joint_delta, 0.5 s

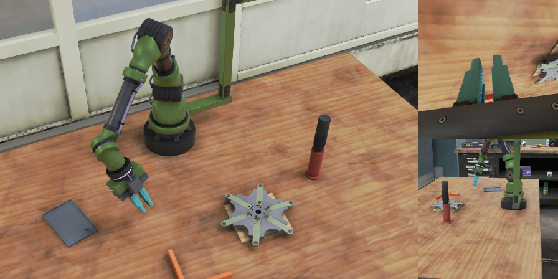R joints 30 23 -21 113 20 69 -110, 307 -209 94, 25 34 -91, -31 92 26, 16. Camera 1294 -541 1290, -65 35 -68, 45 89 3

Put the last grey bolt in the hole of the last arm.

R562529521436372454166503
